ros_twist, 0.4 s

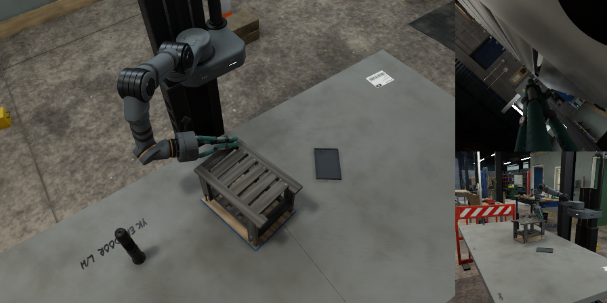R 463 -89 233, 25 93 -26, -7 -25 -97, 9. Base. Camera 1176 -459 1242, -54 26 -80, 53 84 -8

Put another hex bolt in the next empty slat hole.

twist: {linear: {x: 0.000, y: -0.003, z: -0.005}, angular: {x: 0.00, y: 0.00, z: 0.00}}
gripper: {position: 0.008}
cmd_vel: {linear: {x: 0.000, y: 0.000}, angular: {z: 0.000}}
